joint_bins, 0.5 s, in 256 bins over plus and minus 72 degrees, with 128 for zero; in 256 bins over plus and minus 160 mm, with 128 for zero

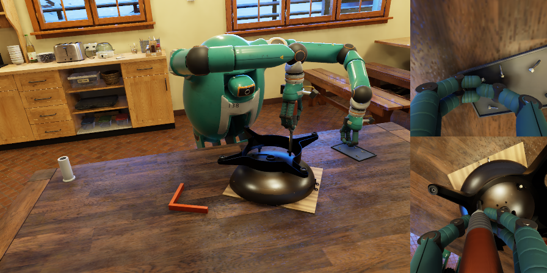R joints 113 38 -79 87 100 -88 141, 490 -3 213, 0 0 -100, 39 -92 0, 18, tips 0 -19 146, 12 16 146, -12 17 146. L joints 65 79 -67 101 -92 73 13, 426 357 8, -12 -3 -99, 91 -40 -10, 0, tips 0 6 128, 12 -5 129, -12 -5 129. Torso joints 443. Base. Camera 1248 -638 614, -85 34 -41, 41 91 -8

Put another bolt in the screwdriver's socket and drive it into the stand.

134 133 138 127 136 123 126 6 128 127 128 128 129 128 128 128 128 128 136 138 135 146 126 84 0 128 128 128 128 128 128 128 128 128 128 128 128 128
